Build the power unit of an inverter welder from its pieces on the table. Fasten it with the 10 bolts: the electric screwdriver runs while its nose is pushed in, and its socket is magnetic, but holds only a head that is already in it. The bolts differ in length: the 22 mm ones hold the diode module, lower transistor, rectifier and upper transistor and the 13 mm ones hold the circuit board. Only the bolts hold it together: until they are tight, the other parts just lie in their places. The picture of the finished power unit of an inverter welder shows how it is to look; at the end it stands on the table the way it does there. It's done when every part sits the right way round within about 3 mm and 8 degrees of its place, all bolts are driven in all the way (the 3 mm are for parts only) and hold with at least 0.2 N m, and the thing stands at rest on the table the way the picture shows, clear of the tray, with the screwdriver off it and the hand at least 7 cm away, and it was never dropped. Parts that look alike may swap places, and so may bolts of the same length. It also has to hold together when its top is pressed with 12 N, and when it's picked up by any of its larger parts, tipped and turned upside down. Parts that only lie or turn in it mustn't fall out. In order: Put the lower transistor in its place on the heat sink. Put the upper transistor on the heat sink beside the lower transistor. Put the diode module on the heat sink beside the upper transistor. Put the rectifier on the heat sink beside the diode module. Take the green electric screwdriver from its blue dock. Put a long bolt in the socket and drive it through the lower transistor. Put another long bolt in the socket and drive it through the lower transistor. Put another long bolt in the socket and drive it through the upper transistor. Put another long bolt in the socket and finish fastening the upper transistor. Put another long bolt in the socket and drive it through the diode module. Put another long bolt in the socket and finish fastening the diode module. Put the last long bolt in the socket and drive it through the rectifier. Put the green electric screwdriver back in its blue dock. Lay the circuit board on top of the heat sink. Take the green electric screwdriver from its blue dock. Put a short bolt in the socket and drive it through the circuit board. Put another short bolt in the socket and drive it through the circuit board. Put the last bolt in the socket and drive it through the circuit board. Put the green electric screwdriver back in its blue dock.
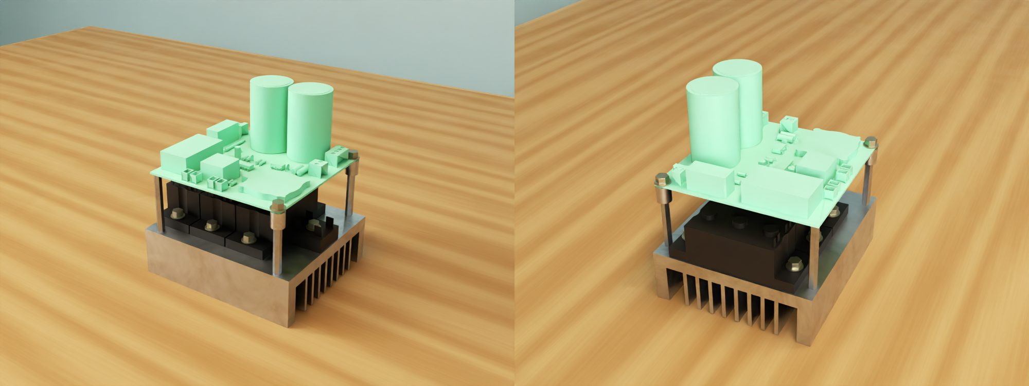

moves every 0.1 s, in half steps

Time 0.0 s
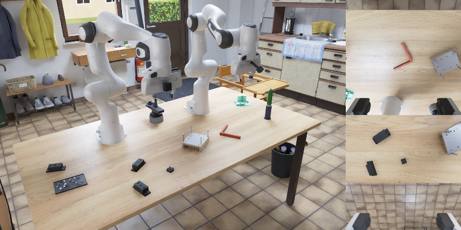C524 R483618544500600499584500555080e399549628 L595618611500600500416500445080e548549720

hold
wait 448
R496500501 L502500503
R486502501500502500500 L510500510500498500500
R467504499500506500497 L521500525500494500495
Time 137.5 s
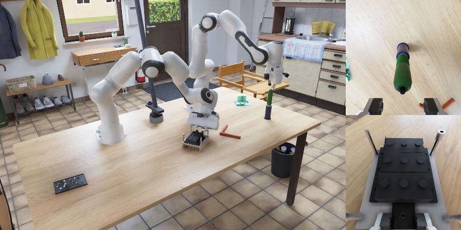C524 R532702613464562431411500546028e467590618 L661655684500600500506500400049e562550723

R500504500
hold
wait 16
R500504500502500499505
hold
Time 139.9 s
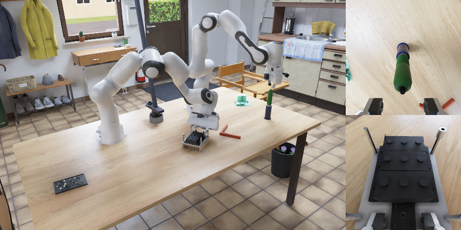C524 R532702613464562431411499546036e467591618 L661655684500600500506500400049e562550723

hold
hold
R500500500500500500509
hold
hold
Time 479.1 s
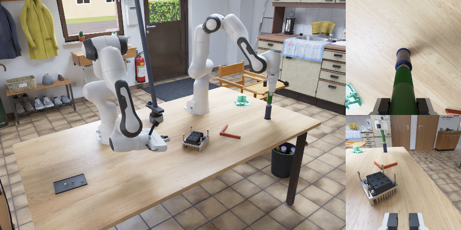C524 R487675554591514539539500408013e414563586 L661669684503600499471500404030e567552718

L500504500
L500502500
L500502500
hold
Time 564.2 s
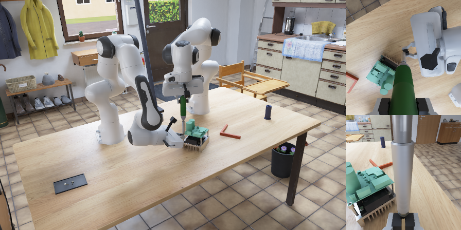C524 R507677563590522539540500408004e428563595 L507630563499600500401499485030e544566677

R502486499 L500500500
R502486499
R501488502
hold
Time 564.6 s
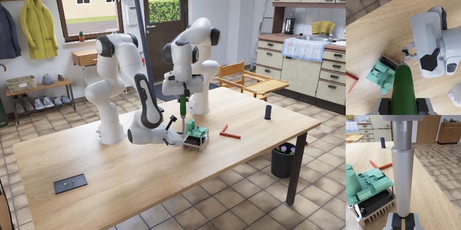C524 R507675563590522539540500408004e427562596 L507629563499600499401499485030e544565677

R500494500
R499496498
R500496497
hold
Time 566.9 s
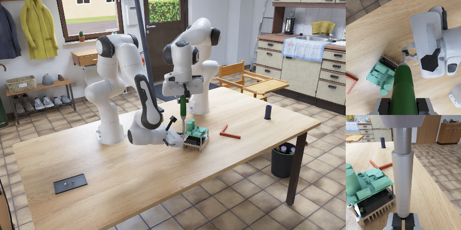C524 R507676563590522539540500408004e428562595 L507630563499600499401499485030e544565677

hold
hold
hold
hold
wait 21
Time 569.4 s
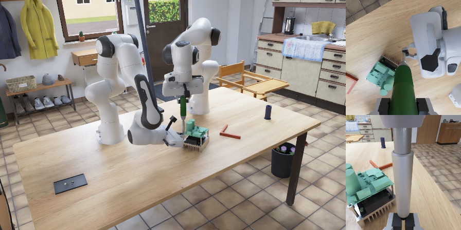C524 R507676563590522539540500408004e428562595 L507630563499600499401499485030e544565677

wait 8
R500500500500500500514
R500500500500500500510
hold
hold
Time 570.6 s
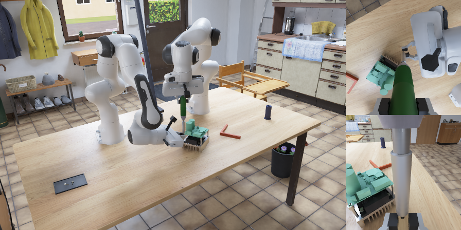C524 R507676563590522539540500408012e428562595 L507630563499600500401499485030e544566677

hold
R490500497
R480500493
R468496487
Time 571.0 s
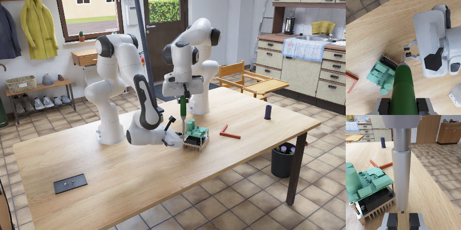C524 R505676562590522539540500408014e427562595 L507630563500600500401500485030e544566677

R457494482498500501500 L500498500
R439492475494498502500 L500496507
R422490468492498503503 L500496520
R407488462489498506500 L500492540
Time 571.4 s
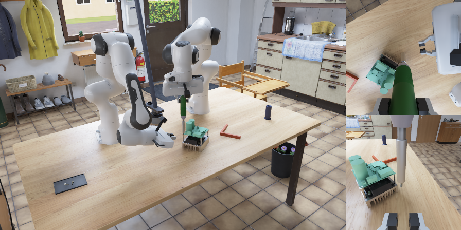C524 R495675558589524539540498408014e421560595 L507630564499600500401499485030e544564679

R399486455488498507500 L501490562
R398486453485496506496 L504490582
R398488456482494509495 L503500598
R397490459480494510500 L501514599
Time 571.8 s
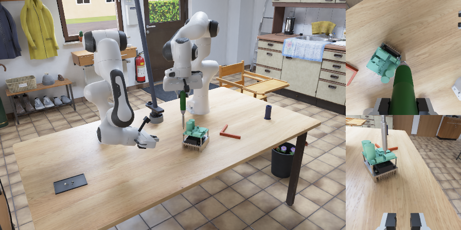C524 R471672547587533537543489410014e412557596 L507629582499600499401499485030e543555695

R395490463478494511500 L503530588
R394494461477492512500 L504544559
R393496460474490515500 L503550530
R391502461472488516500 L501542512
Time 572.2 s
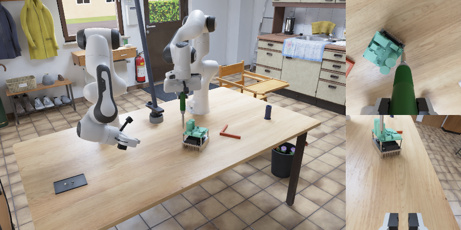C524 R448670539581547535549477416012e404554599 L508638595499600500401499485030e541552705

R389504461470486517500 L500526503
R390506462469484518500 L499510498
R391506464467484519503
R394508464467480522500
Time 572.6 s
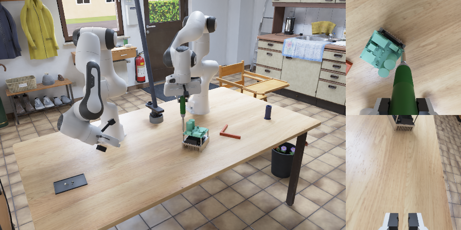C524 R424671531571564530561466429012e399554600 L508642595500600500401500485030e541552704

R394512464466478525500
R395516466463474527495
R395520466461470529500
R393526467462466533500
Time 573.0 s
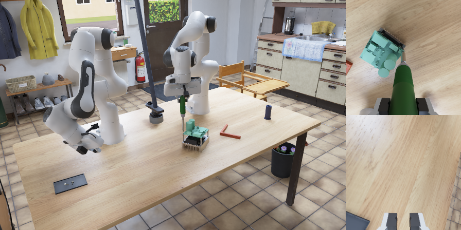C524 R401674523552582522580462453014e396553601 L508642595500600500401500485030e541552704

R390534469463462535500
R396542470464460539500e512508479
R405554473465456541500
R423570480471456541500
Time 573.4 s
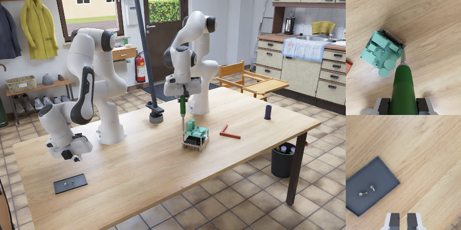C524 R379683517523597510597478489009e398555596 L508642595500600500401500485030e541552704

R438586486476462538500
R462588493483472530500
R483578498490484520500
R494556499494494509500
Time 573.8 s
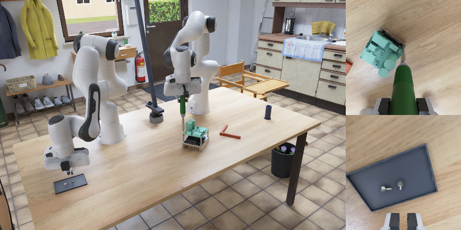C524 R370700515501600501599499512009e404563583 L508642595500600500401500485030e541552704

R497538500498498504500
R499518498
R502508499
hold
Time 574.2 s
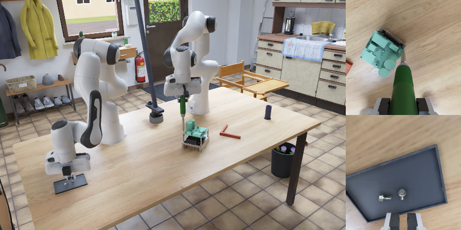C524 R369705515499600500599501513009e405566578 L508642595500600500401500485030e541552704

hold
hold
hold
hold
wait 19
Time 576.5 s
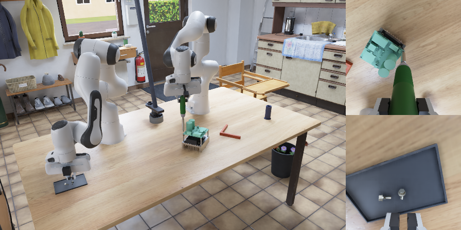C524 R369705515499600500599501513009e405566578 L508642595500600500401500485030e541552704

hold
hold
hold
hold
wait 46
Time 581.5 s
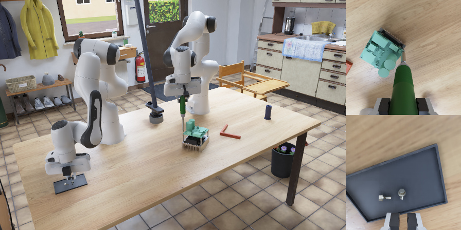C524 R369705515499600500599501513009e405566578 L508642595500600500401500485030e541552704

hold
hold
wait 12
R500508500500502500500 L500502500
R499520498500504500500 L503508500
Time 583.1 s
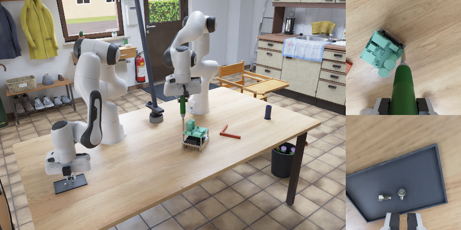C524 R369706515499600500599501512009e405566578 L508642595500600500401500485030e541552704

R499524498 L504510499
R499522498 L502508499
R500516500 L500504500
R500512500 L500504500
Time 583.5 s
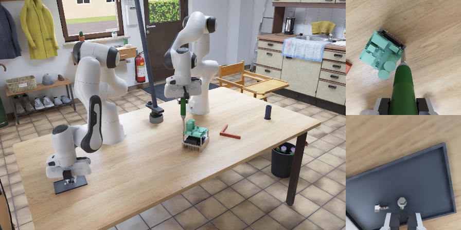C524 R369710515499600500599501511009e405569574 L508644595500600500401500485030e541553703

R500506500 L500502500
R500506500 L500504500
R500506500
R500508500 L498502501
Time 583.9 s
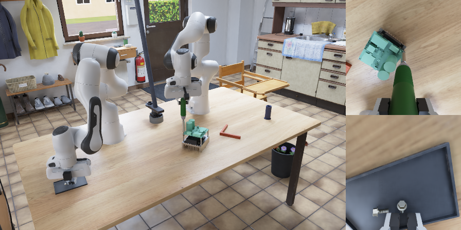C524 R369712515499600500599501511009e405570573 L508645595500600500401500485030e541553703

R500506500 L498502501
R500506500 L500504500
L502504499
R500504500 L500504500
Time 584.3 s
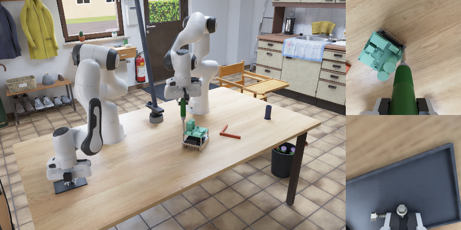C524 R369713515499600500599501511009e405571572 L508646595500600500401500485030e542553702

L500502500
hold
hold
R500500500500500500497
hold
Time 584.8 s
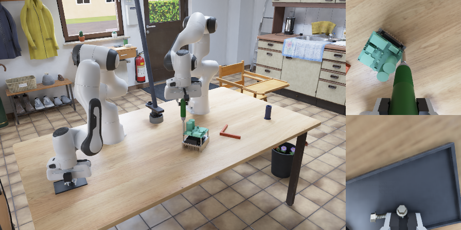C524 R369713515499600500599501511009e405571572 L508647595500600500401500485030e542553702

hold
hold
R500500500500500500497
hold
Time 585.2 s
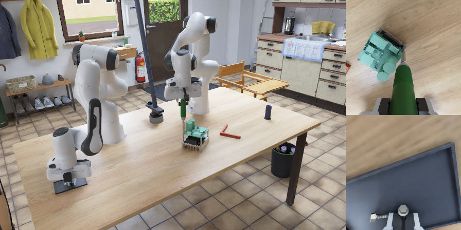C524 R369713515499600500599501511004e405571572 L508647595500600500401500485030e542553702

hold
R500500500500500500505
hold
hold
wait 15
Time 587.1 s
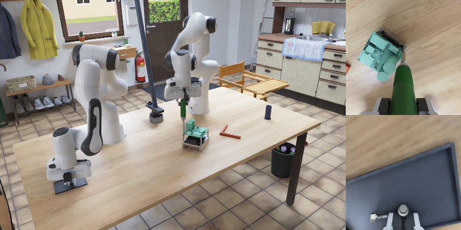C524 R369713515499600500599501511004e405571572 L508647595500600500401500485030e542553702

R500494500 L500500500
R501484502 L500502500
R503468500499502498500 L500504500
R504454499500504497500 L500506500
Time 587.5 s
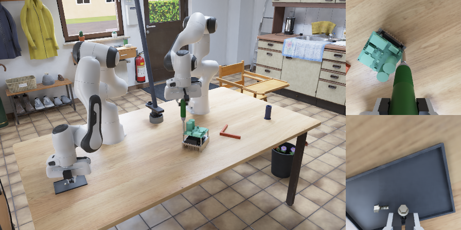C524 R369709515500600499600500510004e405569574 L508647595500600500401500485030e542553702

R515440504504510492500 L498510501
R535428514508520487500 L500510503
R557426520509528486500 L500510503
R575436527510530487500
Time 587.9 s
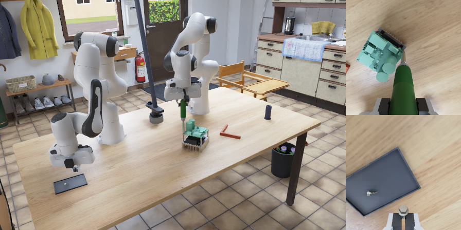C524 R379694518509600503599491493004e403559588 L508648595499600500401499485030e542553702

R588450532512532489500 L502510499
R598460532510532490500
R603468531511530492500
R602474534511530492500
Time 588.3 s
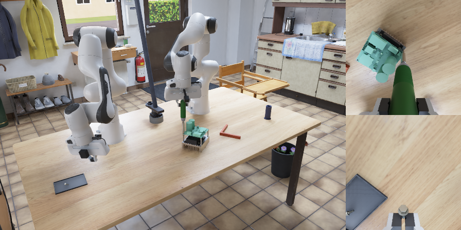C524 R397686524516599507595487471004e399553602 L508648595499600500401499485030e542553701

R603480535510530493500
R603484535510528493500
R602486534511526492500 L501508502
R603486535512526489500
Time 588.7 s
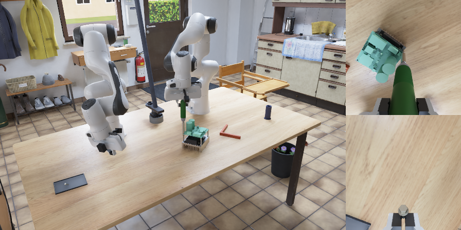C524 R422682532524597510584485447004e398551610 L508648595499600500401499485030e542553701

R605486537513526488500 L503508500
R606490539513524488500
R606492539515524486500 L503510500
R607494537518522484500
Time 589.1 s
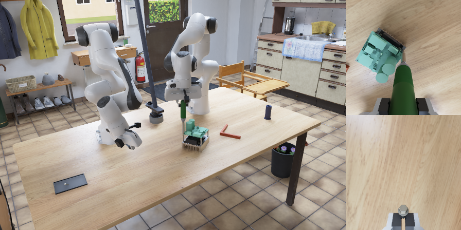C524 R444680541535593514570484431004e400550612 L508649595499600500401499485030e542553701

R607496537520522480500
R606500536522520479500
R606500536524520475500 L500508500
R606502539526518468500 L501510502
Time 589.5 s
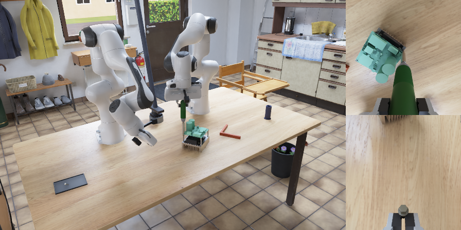C524 R467680549552582522556487418004e407551610 L508649595499600500401499485030e542553701

R605500537530516463500
R606498536533514458500
R605498534536512451500
R602498534538510447500e567532460
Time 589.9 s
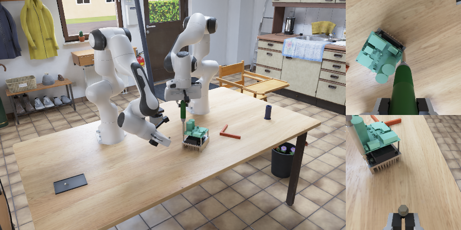C524 R490680558576555534544493411004e418555605 L508649595499600500401499485030e542553701

R593496528535508449500 L500508500
R578496522528506457500
R558498514521504467500
R537500510515504479500 L501508502
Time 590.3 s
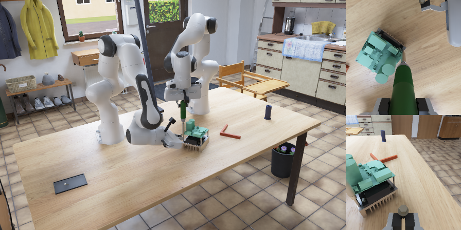C524 R505679563589525539540500408004e430562597 L508649595499600500401499485030e542553701

R521502505507502490500
L501510502
hold
hold
